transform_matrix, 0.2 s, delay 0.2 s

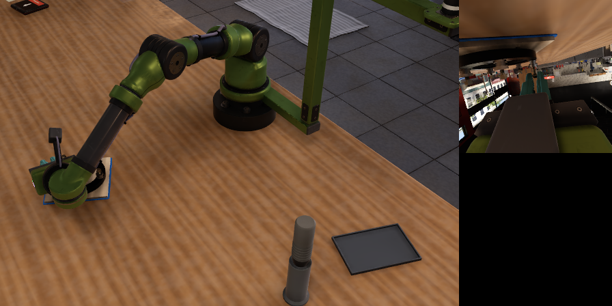R 522 -6 61, -7 -91 -41, 100 -8 1, 11. Camera 685 932 802, -44 -64 -63, -83 56 0
matrix: 0.037 0.997 -0.066 0.522 0.413 -0.075 -0.908 -0.006 -0.910 0.007 -0.415 0.061; gripper: 0.011

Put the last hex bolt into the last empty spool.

matrix: 0.025 0.997 -0.072 0.523 0.225 -0.076 -0.971 0.000 -0.974 0.008 -0.226 0.060; gripper: 0.000
